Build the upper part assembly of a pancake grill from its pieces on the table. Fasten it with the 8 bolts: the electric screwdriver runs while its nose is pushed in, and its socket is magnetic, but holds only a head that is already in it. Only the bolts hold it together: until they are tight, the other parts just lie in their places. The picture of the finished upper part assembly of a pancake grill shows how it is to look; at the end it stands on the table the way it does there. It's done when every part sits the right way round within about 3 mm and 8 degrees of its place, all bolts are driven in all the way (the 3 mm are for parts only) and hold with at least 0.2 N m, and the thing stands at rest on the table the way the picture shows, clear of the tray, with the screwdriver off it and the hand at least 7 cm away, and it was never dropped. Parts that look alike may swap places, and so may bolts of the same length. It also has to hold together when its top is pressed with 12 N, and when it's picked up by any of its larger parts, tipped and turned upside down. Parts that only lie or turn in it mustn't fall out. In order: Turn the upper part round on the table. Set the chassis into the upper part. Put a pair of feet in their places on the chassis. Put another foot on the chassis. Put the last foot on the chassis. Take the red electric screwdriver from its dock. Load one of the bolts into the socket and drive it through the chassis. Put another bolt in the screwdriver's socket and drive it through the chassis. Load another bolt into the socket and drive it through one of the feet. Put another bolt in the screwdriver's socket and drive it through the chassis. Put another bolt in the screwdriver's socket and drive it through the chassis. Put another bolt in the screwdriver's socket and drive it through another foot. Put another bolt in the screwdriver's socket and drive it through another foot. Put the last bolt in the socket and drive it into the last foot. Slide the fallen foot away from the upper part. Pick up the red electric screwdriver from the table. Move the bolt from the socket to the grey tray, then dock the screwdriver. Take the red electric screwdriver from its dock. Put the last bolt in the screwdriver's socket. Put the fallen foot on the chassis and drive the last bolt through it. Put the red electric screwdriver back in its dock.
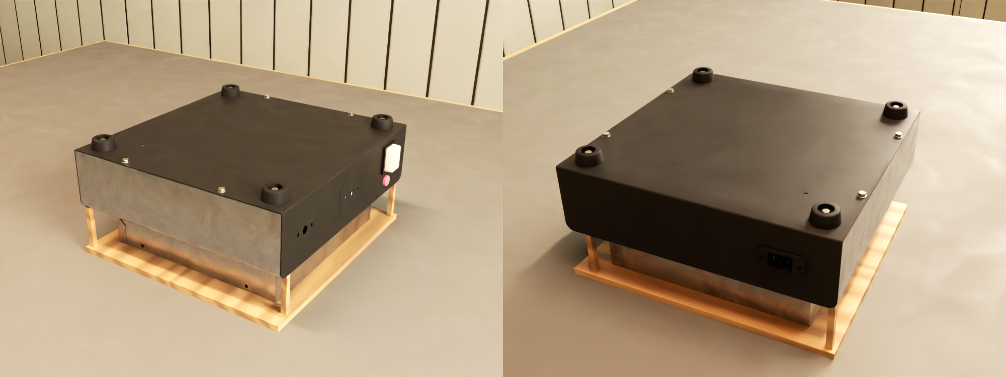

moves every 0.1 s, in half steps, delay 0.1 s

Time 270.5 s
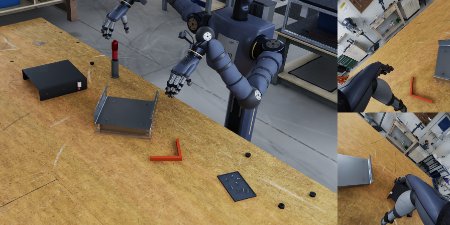C533 R451709730500600500428500431096t515488623i521606624m504606625r487607622l472604602e497671822 L523710611500600500572500569096t515512623i521394624m504394625r487393622l472396602e595720615

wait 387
B500500502
R502500494 L505500497 B499500506
R502500486500498500500 L513500491500498500500 B498500513
R504498476500494500500 L522500487500494500500e522496489 B497500519
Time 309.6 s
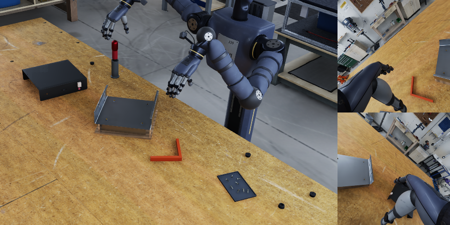C533 R451709728500600500429500430096t515488623i521606624m504606625r487607622l472604602e496670821 L525710610501600500571500570096t515512623i521394624m504394625r487393622l472396602e596720615

R506498471500494500500 L527500485500494500500 B496500525
R506500471500496500500 L527500485500496500500e528494489 B495500530
R505500472500496500500 L527500487500494500500 B494500536
R505498472500494500500 L525500490500494500500e527496491 B494500541
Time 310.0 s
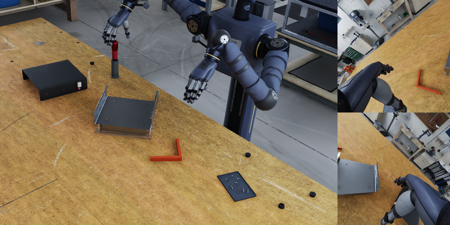C533 R455709711500600501437501422096t515488623i521606624m504606625r487607622l472604602e491666810 L542710603501600500562500578096t515512623i521394624m504394625r487393622l472396602e611719614

R507500475500494500500 L525500490500496500500 B493500547
R507500473 L526498488500496500500e527494493 B492500552
R509498475500496500500 L527498493502496501500 B491500556
R512498478500494500500 L526498495500494500500 B490499560
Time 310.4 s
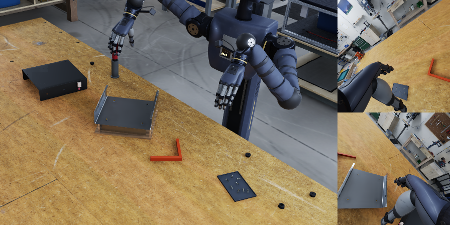C533 R465709687500600501452501412096t515488623i521606624m504606625r487607622l472604602e485662791 L570710597501600500547500588096t515512623i521394624m504394625r487393622l472396602e636718618

R512498480498494501500 L524500496e523496500 B489499565
R511500482498496501500 L521500498500496500500 B489499569
R511500484500496500500 L521500500500496500500 B489499572
R510500486 L519500499500496500500e518498501 B488499575
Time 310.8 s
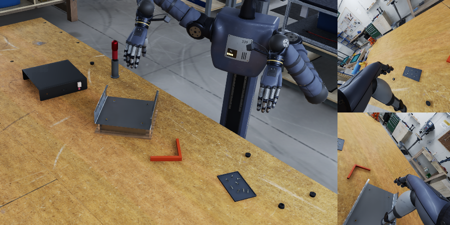C533 R484709661499600500474500403096t515488623i521606624m504606625r487607622l472604602e481659767 L607710597500600500526500597096t515512623i521394624m504394625r487393622l472396602e666718630

R509500488500498500500 L516500500 B487499578
R511498491498498499500 L516498502500498500500 B487499580
R510496492498498499500 L515496504500498500500 B487499582
R508500494500498500500 L512500503500498500500 B487499584
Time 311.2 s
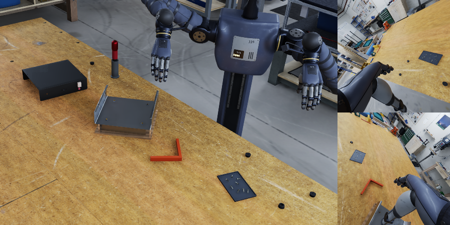C533 R512709637500600500499500400096t515488623i521606624m504606625r487607622l472604602e483658740 L648710606500600500501500600096t515512623i521394624m504394625r487393622l472396602e696718653

R508502494500498500500 L510500503500498500500e512496508 B486499586
R507500496500498500500 L507500504500498500500 B486499587
R506498500 L505498505500498500500 B486499587
R504500501 L503500503 B487499587
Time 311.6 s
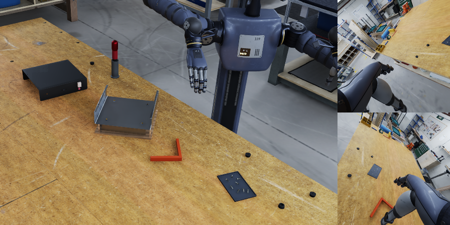C533 R547709621499600500526501404096t515488623i521606624m504606625r487607622l472604602e492656713 L686710628500600501474499596096t515512623i521394624m504394625r487393622l472396602e721717686

B486499586
R498500499 B486499586
L496498501 B487499585
R495498503 L496498501 B487499583
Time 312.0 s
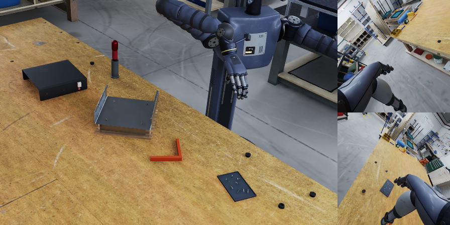C533 R584709615499600500550501413096t515488623i521606624m504606625r487607622l472604602e507656690 L717710658500600501450499586096t515512623i521394624m504394625r487393622l472396602e735717722

R494500500 L495500495500502500500 B487499581
R489500501 L494500492 B487499578
R487500501500502500500 L492498492 B488499576
R485500500500504500500 L490500491500502500500 B489499572
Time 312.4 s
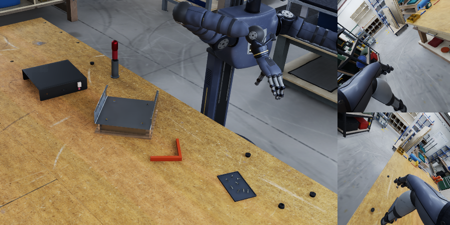C533 R616709619499600500569500428096t515488623i521606624m504606625r487607622l472604602e525657672 L736710690500600501431499573096t515512623i521394624m504394625r487393622l472396602e739717758

R484500498 L491500487500504500500 B489499569
R485500496500502500500 L492500485 B489499565
R482500497500504500500 L490498483500504500500e495504480 B490499561
R478498496 L490498483 B491499556
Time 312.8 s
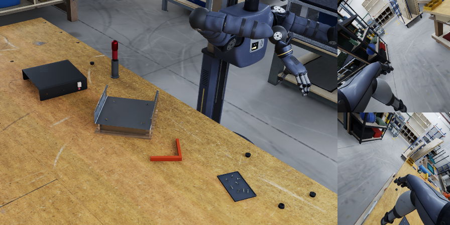C533 R641709626499600500581501441096t515488623i521606624m504606625r487607622l472604602e542658662 L745710719499600501419499559096t515512623i521394624m504394625r487393622l472396602e735717788

R477500494500504500500 L491500479500504500500 B492499551
R477500492500504500500 L492500477501504498500e496504478 B493499547
R477500492500504500500 L492500477501504498500 B494499542
R477500492500504500500 L492500475500504500500 B494499536
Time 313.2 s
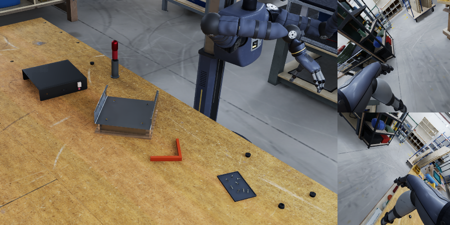C533 R656709634500600500587500452096t515488623i521606624m504606625r487607622l472604602e553661656 L748710738500600501413500549096t515512623i521394624m504394625r487393622l472396602e729718806

R475502491500506500500 L494500476500506500500e497506474 B495499530
R474500489500506500500 L493500473500506500500 B496499525
R473500486500506500500 L493500473500504500500 B497499519
R475500487500504500500 L493500471500504500500e497504472 B498499513
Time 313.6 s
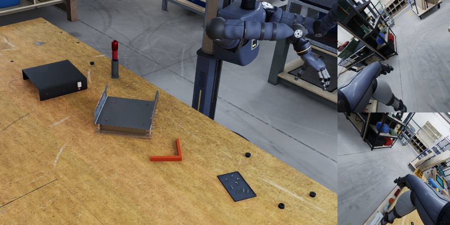C533 R661709638500600500590500456096t515488623i521606624m504606625r487607622l472604602e559664653 L748710747500600501410499544096t515512623i521394624m504394625r487393622l472396602e723718814

R474500489500504500500 L493500471500506500500 B499499507
R474500489500506500500 L493500471500506500500e496506470 B498499501
R472500488500506500500 L492498469500506500500 B494499493
R466498489500506500500 L489500466500506500500 B487500483
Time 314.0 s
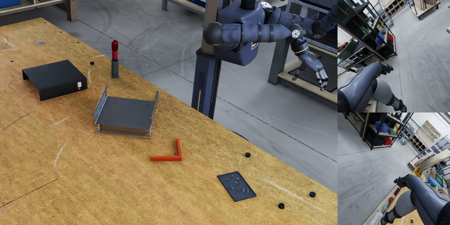C533 R657709637500600500589500454096t515488623i521606624m504606625r487607622l472604602e556669652 L747710743499600501411499546096t515512623i521394624m504394625r487393622l472396602e721719811

R454498485500508500500 L484496460499508498500 B479500471
R444498485500510500500 L478496452499510498500 B472500460
R442498484500510500500e469554500 L476496450500510500500 B465501450
R448498486500510500500e470546504 L478498450500510500500 B459502440
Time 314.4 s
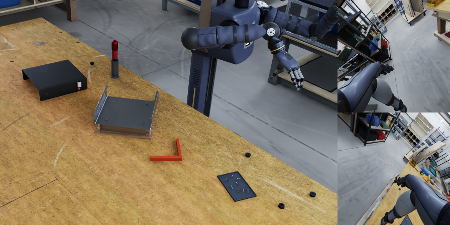C533 R628709635500600500581500442096t515488623i521606624m504606625r487607622l472604602e535678658 L732710728500600500419500558096t515512623i521394624m504394625r487393622l472396602e714718801

R451498491499510502500e468514520 L477498456500508500500 B453503434
R455514498502508507500e471466538 L476496466499508498500 B448504429
R462518502502506507500e477430554 L479498478498506499500 B444504424
R479482507494502498500e487424555 L484498483498504499500 B440505420
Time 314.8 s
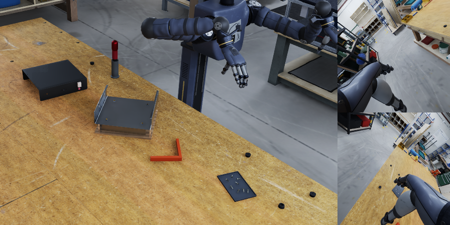C533 R573712642498600502564503423096t515488623i521606624m504606625r487607622l472604602e492681686 L697710706500600501436499577096t515512623i521394624m504394625r487393622l472396602e697717784

R496462507491498495500e495446542 L487500486500504500500 B437506417
R500470506492498498500 L486500490500504500500 B436506416
R501486504e503486511 L489498495 B435506417
R504494501498500499500 L499498498 B435506417
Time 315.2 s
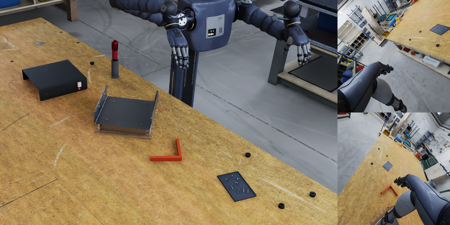C533 R518707668499600497544498410096t515488623i521606624m504606625r487607622l472604602e452669738 L650710697500600501459499591096t515512623i521394624m504394625r487393622l472396602e672716772

B435506419
L509498507 B437506423
R502504501502500499500 L514500508498498499500 B440505427
R503510497502502499500e495512488 L521502508500496500500 B444505431
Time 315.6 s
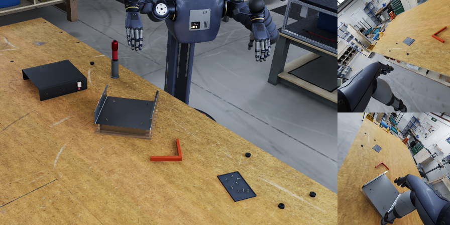C533 R471706707499600497521498402096t515488623i521606624m504606625r487607622l472604602e424669792 L607710702500600501482499598096t515512623i521394624m504394625r487393622l472396602e645716770

R506522493506502500500 L525502507500496500500 B448504437
R515514490504498499500 L525502507500496500500 B453504443
R525504484502496501500 L533502509500494500500 B459503451
R531498479499494502500 L537502508502494501500 B465503458
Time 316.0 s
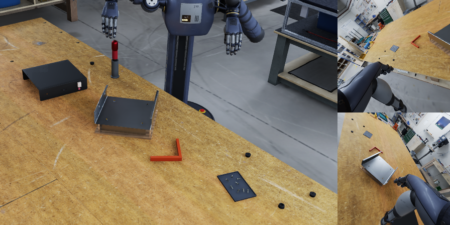C533 R443709743500600500502500400096t515488623i521606624m504606625r487607622l472604602e410671835 L579710715501600500498500600096t515512623i521394624m504394625r487393622l472396602e627717775

R534502474500492500500e497506464 L542502505501494502500 B471502467
R535500470500492500500e497510460 L542502505499494502500 B479502476
R536502468500492500500e499502458 L544502506500492500500 B487502486
R538502467500492500500e502494461 L546504506502492501500 B494501493
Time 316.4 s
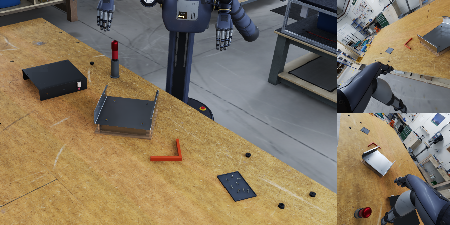C533 R438709759500600500498500400096t515488623i521606624m504606625r487607622l472604602e407671855 L573710725500600500503500600096t515512623i521394624m504394625r487393622l472396602e621718780

R533500472500494500500e503494468 L540504505502492501500 B503501492
R513500489 L516502500 B515501480
R482502512500504500500e487534511 L478500490501504498500 B527500461
R452504532501512498500 L437502481501512498500 B537499441
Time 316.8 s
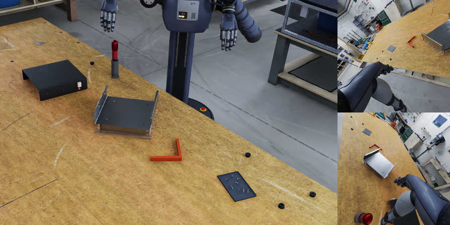C533 R440708755499600500499500400096t515488623i521606624m504606625r487607622l472604602e407670851 L576710723499600500501500600096t515512623i521394624m504394625r487393622l472396602e624719780

R437506547501514498500e480566544 L415502483501516498500 B546498429
R449516550504512499500e502514552 L425500492500514500500 B552497423
R472522542508510500500e529448554 L451500497500510500500 B555496419
R494486521499504504500e542424543 L475500499 B556496419
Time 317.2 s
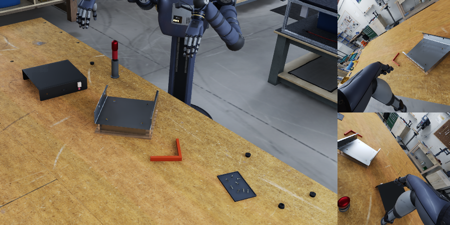C533 R409711766501600502471502404096t515488623i521606624m504606625r487607622l472604602e402680864 L530710698500600500530499596096t515512623i521394624m504394625r487393622l472396602e597717747

R503468505493500504500e532448521 L489498501 B554496424
R501484498 L502500501 B548496431
R496510493501498498500 L515500500500498500500 B540496441
R506510477501494498500 L534498497500492500500 B530497456
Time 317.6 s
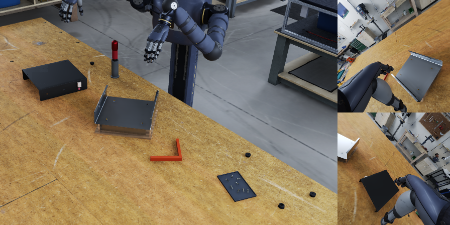C533 R389708773499600500452499413096t515488623i521606624m504606625r487607622l472604602e409670875 L492710681501600501549499587096t515512623i521394624m504394625r487393622l472396602e565716715

R519500455500490500500 L557496491499488502500 B519498474
R528494437500488500500e468496443 L575498485499486502500
R533496434500486500500e470494442 L579498484500486500500
R527498447500488500500e480492453 L561498488500488500500
